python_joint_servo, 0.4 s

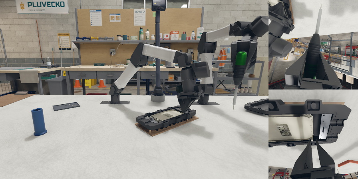R joints 55 43 59 63 92 8, 334 85 55, 17 18 -97, -73 68 0, 17. L joints -11 -9 95 54 48 -39, 405 274 253, 60 -56 -57, 68 73 0, 35. Camera 1019 -143 312, -97 -3 -22, -3 100 0
right.servo_j([0.952, 0.757, 1.033, 1.100, 1.601, 0.132])
right.gripper.move(0.017)
left.servo_j([-0.200, -0.158, 1.659, 0.942, 0.834, -0.675])
left.gripper.move(0.035)

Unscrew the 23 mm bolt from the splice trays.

right.servo_j([0.955, 0.768, 1.003, 1.193, 1.754, 0.783])
left.gripper.move(0.025)
